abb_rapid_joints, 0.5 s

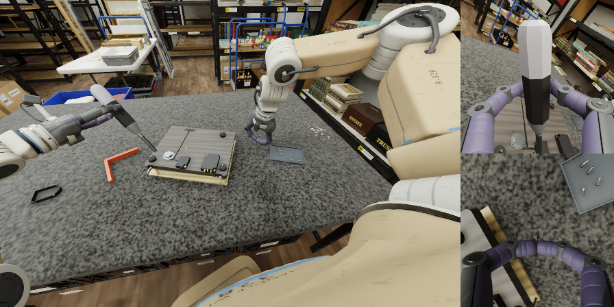R joints 123 44 -120 107 -73 2 -52, 451 -352 858, 24 -9 -97, -91 -38 -19, 0, tips 0 -7 130, 0 6 131. L joints 55 3 4 76 -71 -22 161, 609 55 1025, 55 -83 -10, -64 -49 59, 25, tips 0 21 145, 0 -21 146. Torso joints 385. Base. Head -29 46. Camera 106 -40 1255, 61 -34 -72, -49 -87 0
T_ROB_R: MoveAbsJ [122.6,44.2,-120.2,106.8,-72.9,2.2,-51.9], vmax, fine, tool0;
T_ROB_R: g_MoveTo 0.0;
T_ROB_R: Set_thumb [0.0,-7.4,130.1];
T_ROB_R: Set_index [0.0,5.9,131.0];
T_ROB_L: MoveAbsJ [55.0,3.1,4.2,75.7,-70.9,-22.3,160.7], vmax, fine, tool0;
T_ROB_L: g_MoveTo 24.9;
T_ROB_L: Set_thumb [0.0,20.7,144.9];
T_ROB_L: Set_index [0.0,-20.8,146.2];
Set_torso [385.1];
Set_base [0.0,0.0,0.0];
Set_head [-29.4,45.6];

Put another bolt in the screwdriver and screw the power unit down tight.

T_ROB_R: MoveAbsJ [123.1,38.1,-116.9,111.5,-69.4,-3.0,-62.9], vmax, fine, tool0;
T_ROB_R: Set_thumb [0.0,-4.3,128.2];
T_ROB_R: Set_index [0.0,1.4,128.7];
T_ROB_L: MoveAbsJ [55.3,4.6,8.2,66.5,-71.4,-15.9,162.3], vmax, fine, tool0;
T_ROB_L: g_MoveTo 10.0;
T_ROB_L: Set_thumb [0.0,-9.0,130.1];
T_ROB_L: Set_index [0.0,23.4,120.1];
